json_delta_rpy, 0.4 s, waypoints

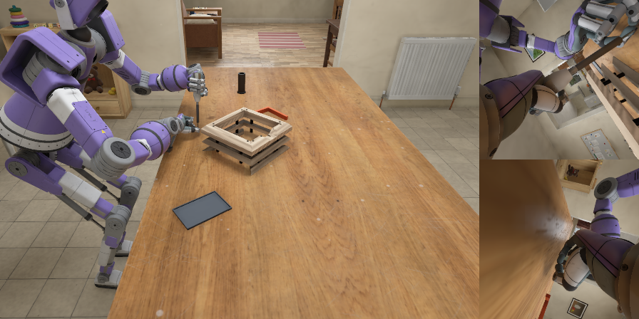R 459 97 14, 79 47 -39, -52 85 -4, 0, tips 18 37 107, 20 53 108, 7 45 63, -10 43 56. L 510 82 188, 73 -68 4, 68 72 -11, 0, tips 35 -64 102, 20 -38 68, 6 -37 67, -9 -34 62. Base. Camera 605 -1076 638, 2 83 -56, 100 -2 1

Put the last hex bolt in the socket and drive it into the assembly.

{"right": {"position": {"x": -15.2, "y": -9.7, "z": 20.0}, "rotation": {"roll": -0.3, "pitch": 0.2, "yaw": 0.1}, "grip": 0.04, "thumb": {"thumb_x": -0.1, "thumb_y": -4.2, "thumb_z": 0.1}, "index": {"index_x": -1.0, "index_y": 7.0, "index_z": 0.0}, "middle": {"middle_x": 0.0, "middle_y": -2.4, "middle_z": 9.1}, "ring": {"ring_x": 0.0, "ring_y": -2.6, "ring_z": 8.8}}, "left": {"position": {"x": 10.0, "y": -0.2, "z": 30.0}, "rotation": {"roll": 0.2, "pitch": 0.7, "yaw": -0.2}, "thumb": {"thumb_x": -1.6, "thumb_y": -1.2, "thumb_z": -1.1}, "index": {"index_x": 1.6, "index_y": -7.1, "index_z": -9.9}, "middle": {"middle_x": 0.7, "middle_y": -9.0, "middle_z": -9.0}, "ring": {"ring_x": -0.6, "ring_y": -9.9, "ring_z": -10.7}}, "base": {"forward": 0.2, "left": 0.4, "turn_left": 0.0}}
